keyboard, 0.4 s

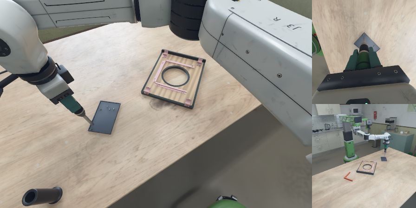R -254 355 213, -1 100 -1, -72 0 70, 31. Base. Head -31 59. Camera 548, 0 86 51, 100 0 0

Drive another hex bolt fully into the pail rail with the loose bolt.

> d48 f15 w6 k3 j17 x30
